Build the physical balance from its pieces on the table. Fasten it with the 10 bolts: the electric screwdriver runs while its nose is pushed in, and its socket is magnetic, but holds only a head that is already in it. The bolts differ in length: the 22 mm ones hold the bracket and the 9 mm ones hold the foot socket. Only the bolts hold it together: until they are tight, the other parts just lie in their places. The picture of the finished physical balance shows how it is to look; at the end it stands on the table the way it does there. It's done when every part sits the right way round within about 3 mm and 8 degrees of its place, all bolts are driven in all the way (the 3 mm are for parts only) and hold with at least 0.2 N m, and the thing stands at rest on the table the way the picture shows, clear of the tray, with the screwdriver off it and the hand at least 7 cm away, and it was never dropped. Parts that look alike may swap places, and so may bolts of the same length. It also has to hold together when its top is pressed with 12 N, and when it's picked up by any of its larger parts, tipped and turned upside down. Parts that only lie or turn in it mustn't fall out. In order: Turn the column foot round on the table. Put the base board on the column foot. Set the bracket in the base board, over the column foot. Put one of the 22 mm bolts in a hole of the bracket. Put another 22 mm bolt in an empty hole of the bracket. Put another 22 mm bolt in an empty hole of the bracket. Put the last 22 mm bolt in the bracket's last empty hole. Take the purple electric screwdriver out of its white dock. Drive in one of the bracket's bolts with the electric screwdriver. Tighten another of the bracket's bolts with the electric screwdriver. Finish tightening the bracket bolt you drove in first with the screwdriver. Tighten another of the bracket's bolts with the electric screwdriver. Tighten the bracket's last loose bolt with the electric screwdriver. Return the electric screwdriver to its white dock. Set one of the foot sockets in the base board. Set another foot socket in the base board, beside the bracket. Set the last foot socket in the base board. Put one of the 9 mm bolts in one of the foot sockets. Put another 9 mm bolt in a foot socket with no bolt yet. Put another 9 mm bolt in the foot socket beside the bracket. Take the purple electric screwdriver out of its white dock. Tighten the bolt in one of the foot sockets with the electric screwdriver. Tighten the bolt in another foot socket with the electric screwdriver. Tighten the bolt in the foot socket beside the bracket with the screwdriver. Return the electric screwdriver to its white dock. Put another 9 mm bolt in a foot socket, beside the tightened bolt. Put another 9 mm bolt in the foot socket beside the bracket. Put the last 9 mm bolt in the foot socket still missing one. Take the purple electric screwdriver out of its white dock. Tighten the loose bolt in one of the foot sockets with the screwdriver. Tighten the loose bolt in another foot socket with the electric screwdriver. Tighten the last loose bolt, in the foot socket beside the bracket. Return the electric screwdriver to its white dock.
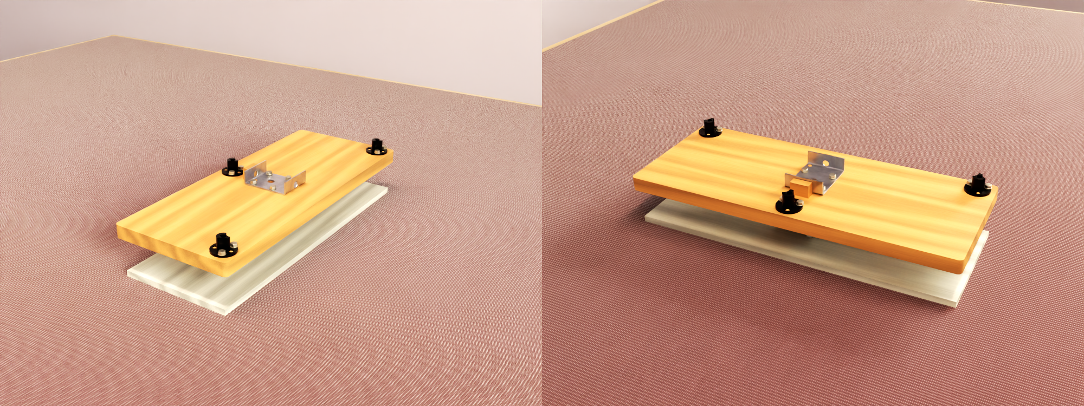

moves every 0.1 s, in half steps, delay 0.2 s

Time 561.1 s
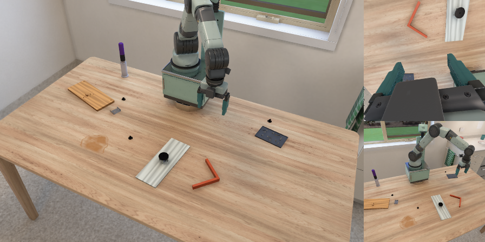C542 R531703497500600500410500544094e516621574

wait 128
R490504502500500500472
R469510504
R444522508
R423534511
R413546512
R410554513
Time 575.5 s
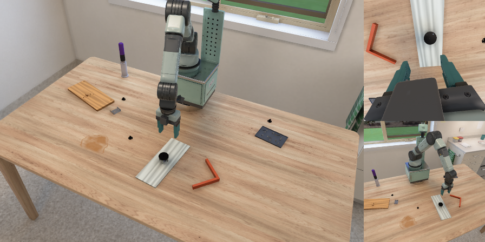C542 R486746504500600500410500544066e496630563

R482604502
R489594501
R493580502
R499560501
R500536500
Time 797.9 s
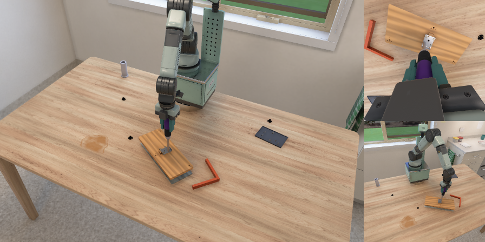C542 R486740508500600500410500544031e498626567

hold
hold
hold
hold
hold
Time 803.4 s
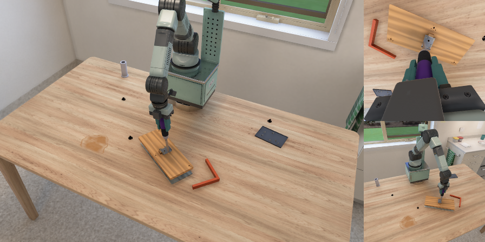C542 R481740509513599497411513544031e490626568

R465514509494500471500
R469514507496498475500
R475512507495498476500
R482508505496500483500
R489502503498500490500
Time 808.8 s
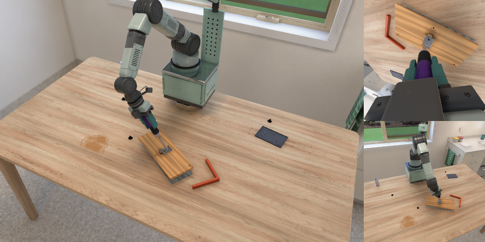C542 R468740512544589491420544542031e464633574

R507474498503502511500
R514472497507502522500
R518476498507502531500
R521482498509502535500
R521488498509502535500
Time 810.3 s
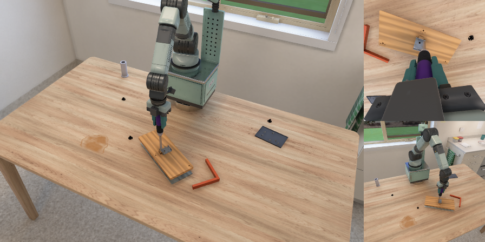C542 R477737511501600500411500547031e492624570

hold
hold
hold
hold
hold
hold
hold
R499500499
R497500497
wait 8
R500504500
R500510500
R500514500
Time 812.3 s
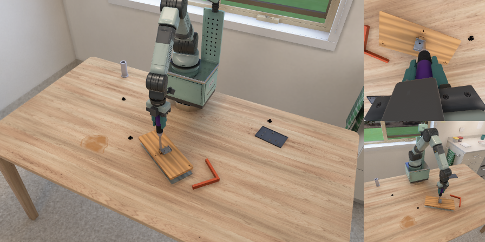C542 R476737511501600500411500547031e492625570

R500516500
hold
R501510501499500501500
hold
R501508499
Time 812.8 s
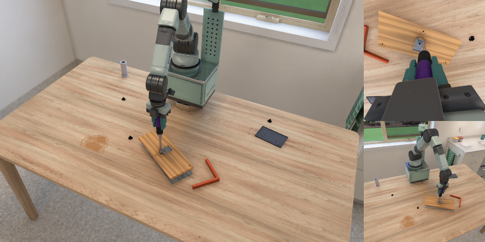C542 R476739511501600501412500547031e492625569

hold
hold
R500510500
hold
hold
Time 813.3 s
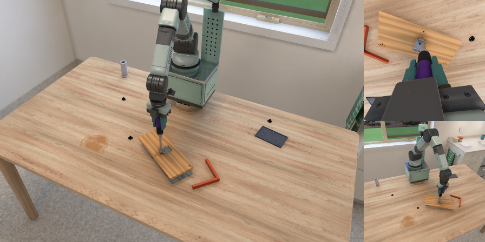C542 R476739511500600500411500546031e492625569

hold
R499508501
hold
hold
R499508501
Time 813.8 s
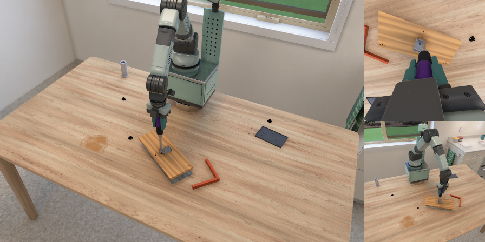C542 R476739510501600500411500546031e492626569

hold
hold
hold
hold
R500508500
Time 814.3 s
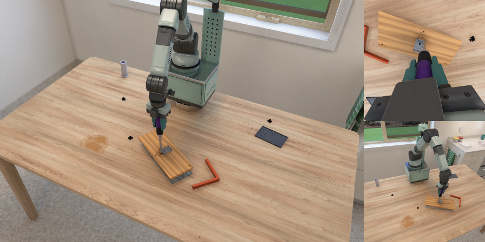C542 R476740511501600500411501546031e492626569

hold
hold
R499510501
hold
hold
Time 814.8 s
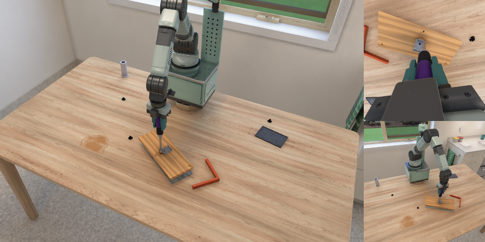C542 R476740510500600500411500546031e492626568

hold
hold
hold
hold
hold
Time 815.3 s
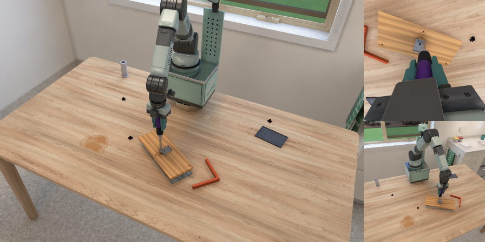C542 R476740511501600500411500546031e492626568

hold
hold
hold
R499510501
hold
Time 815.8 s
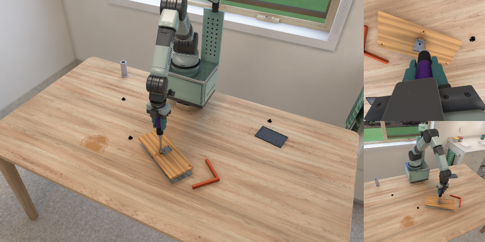C542 R476740511501600500411500546031e492626568

hold
hold
hold
hold
R500510500
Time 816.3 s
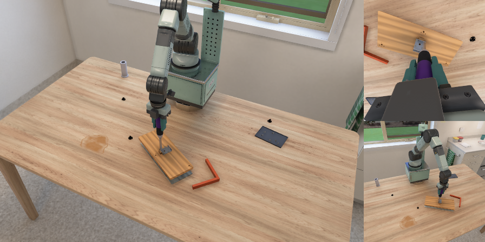C542 R476740511501600500411501546031e492626568

hold
hold
hold
hold
R499510501
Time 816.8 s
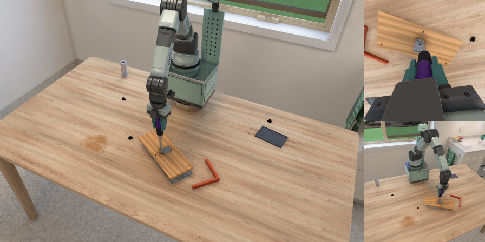C542 R476741510500600500411500546031e492626568

hold
R499508501
hold
hold
R499510501
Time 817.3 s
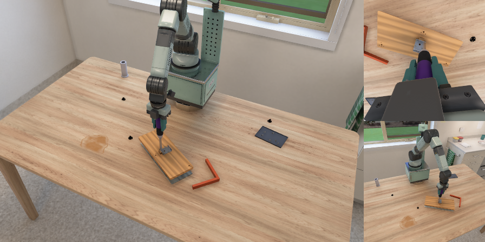C542 R476741511501600500411500546031e492626568

hold
hold
hold
hold
hold
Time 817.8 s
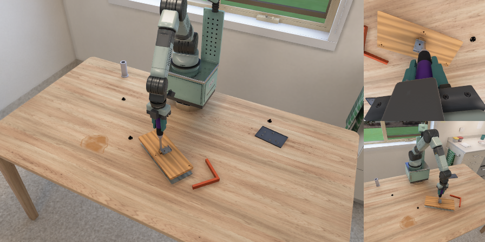C542 R476741511501600500411501546031e491626568

hold
R500510500
hold
hold
R499508501
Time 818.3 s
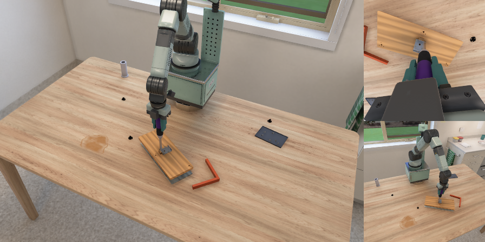C542 R476741511501600500411500546031e492626568

hold
R499508501
hold
R499510501
hold
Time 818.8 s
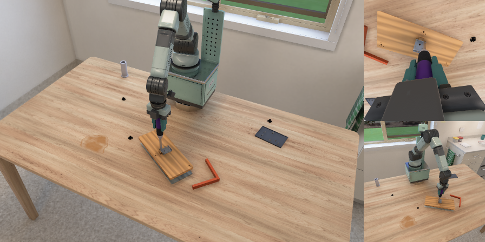C542 R476741510501600500411500546031e492626568

hold
hold
hold
hold
hold
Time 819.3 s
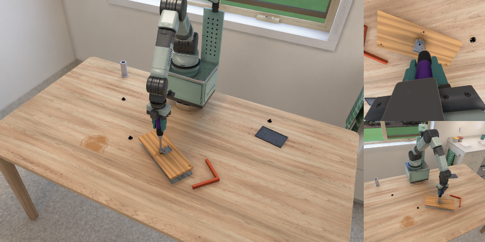C542 R476741511501600500411501546030e491626568

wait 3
R499506501
R500502500
R506500500502500504500
R511500497503500511500
R521502492506500517500
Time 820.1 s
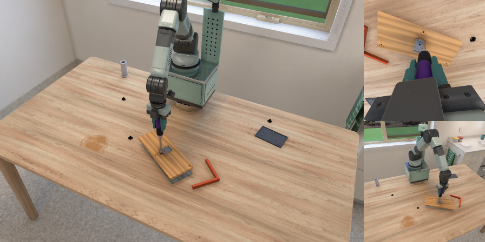C542 R476741510500600500411500546030e492626568

R526506489510500522500
R533508487511500526500
R535510486513500528500
R535512486513500528500
R532514489513500528500
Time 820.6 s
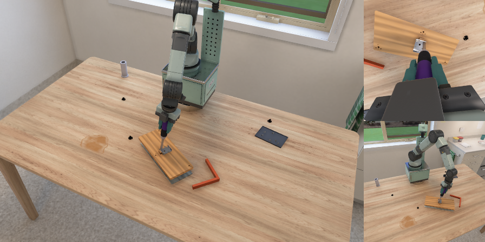C542 R483741508482598508413480546030e504628564

R528514490511500524500
R524514492510500522500
R515508495506500514500
R508502497503500508500
R501494499503500503500
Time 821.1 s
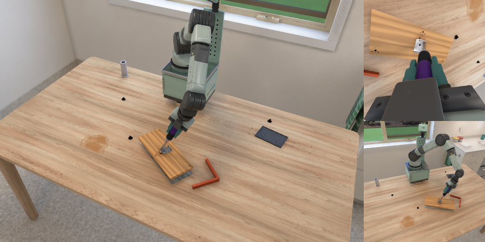C542 R491743504460590517420457543030e520637557

R503488500
R503484500
R506484497
hold
hold
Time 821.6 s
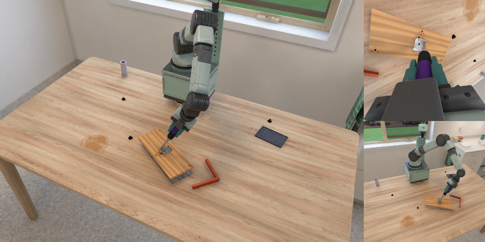C542 R492742504459589518421455542030e522638557

R500498500
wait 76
R499490501499500499500
R497480503497500494500
R493472505494500486500
R488474508489500476500
R483478509486502471500
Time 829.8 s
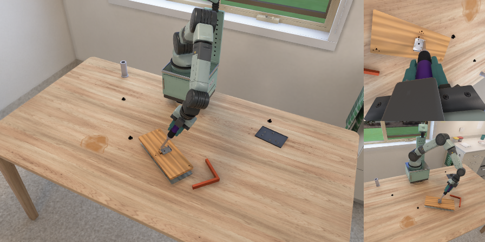C542 R492739504460590517420457542030e521636558

R482484511486502468500
R482490511487500467500
R481498512486500468500
R482506511487500472500
R489514506492500482500
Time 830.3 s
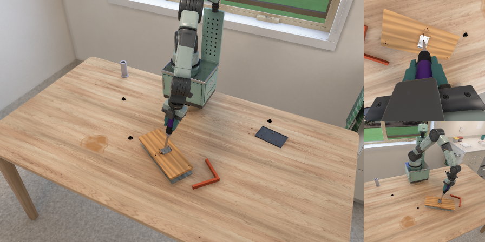C542 R488735506485599507413483546030e507626566

R494516503495500490500
R499514501
R500510500
hold
hold
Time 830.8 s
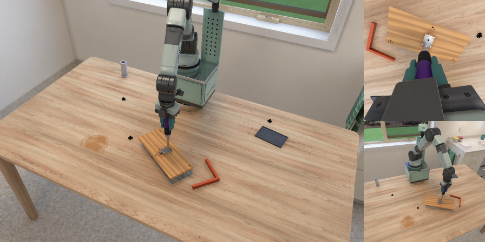C542 R485738508499600499412500547030e498625568

hold
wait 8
R500504500
R500508500
R501514501
R500514500
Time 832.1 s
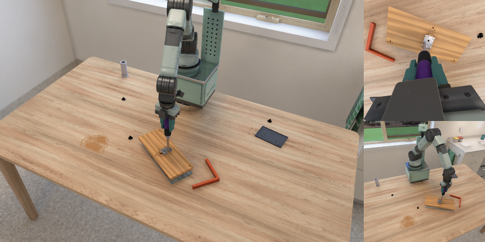C542 R485739508499600499412500547030e498625568

R500518500
hold
hold
hold
hold
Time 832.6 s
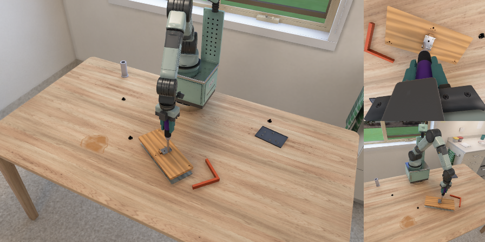C542 R486741508499600500412500547030e498627566

hold
hold
hold
hold
hold
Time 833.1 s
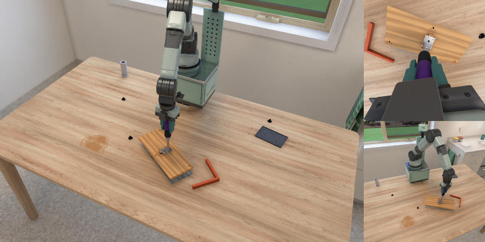C542 R485741508499600500412500547030e498627566

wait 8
R501504501
R500500500500500497500
R494500497503500494500
R488500492505500488500
R480502487511500483500
R472506483515502478500
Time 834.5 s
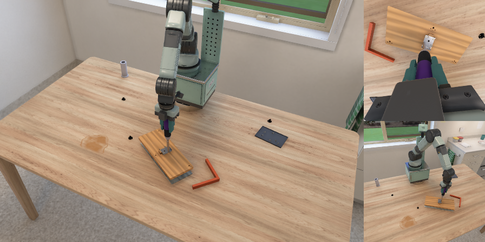C542 R485740508501600500412501547030e497627566

R468508479516502474500
R468512479517500472500
R469512480516500474500
R472514483513500477500
R475514486513500480500
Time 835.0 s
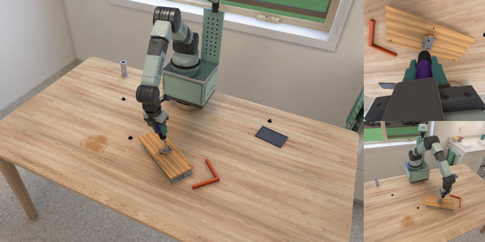C542 R478741503521597514413512548030e484637559

R481512488511500483500
R488506492507502490500
R496498496503500494500
R497492497
R497486497
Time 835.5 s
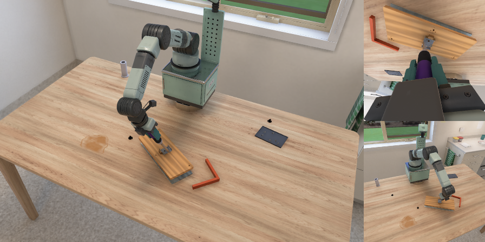C542 R472744499537590524416521550030e474651553

R496482496
R496484496
hold
hold
R500498500
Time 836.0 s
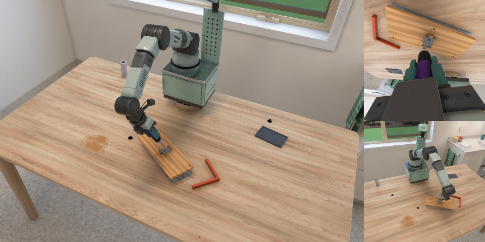C542 R471741498538589524416522550030e473651553

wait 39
R500496500
R503486503499502504500
R506474505495502509500
R513470509489502517500
R519472515486504525500
R526476516483504531500
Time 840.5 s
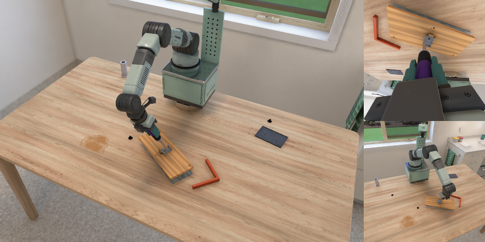C542 R472738499536591522416521550030e475648555

R525482517482504532500
R528490517483504531500
R526498516483502528500
R522506512487500520500
R512512508492500515500
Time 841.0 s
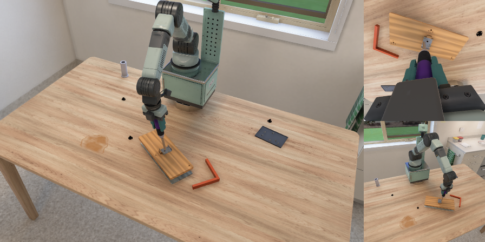C542 R478734503511599507414506551030e489630565

R504512504496500507500
R501510501
R500506500
hold
hold
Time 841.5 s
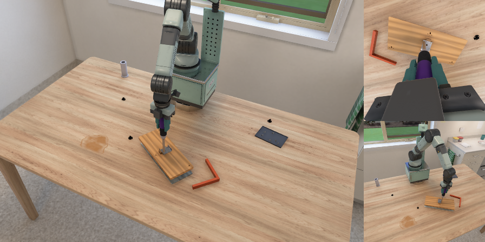C542 R481736505500600499414500551030e495626567

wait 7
R500500500
R500504500
R499510499
R499514499
R500516500
